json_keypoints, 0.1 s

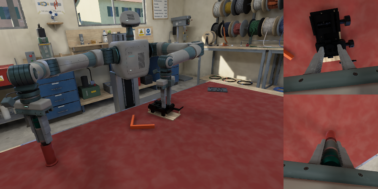R 565 -737 119, 0 0 -100, -77 -64 -1, 34. L 562 -89 68, 0 0 -100, -24 97 0, 43. Base. Camera 1245 -706 481, -79 51 -35, 57 82 -7
{"right": {"points": [564.1, -737.5, 238.9, 585.3, -719.7, 119.1, 544.0, -754.1, 118.7]}, "left": {"points": [562.1, -88.8, 188.2, 554.8, -58.3, 68.3, 569.7, -119.1, 68.2]}, "base": [0.0, 0.0, 0.000]}

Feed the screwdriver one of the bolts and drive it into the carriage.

{"right": {"points": [563.8, -737.4, 239.1, 571.7, -730.4, 119.2, 556.3, -743.2, 119.1]}, "left": {"points": [560.8, -74.4, 209.2, 552.5, -44.0, 89.3, 569.0, -104.5, 89.2]}, "base": [0.1, -0.1, 0.000]}
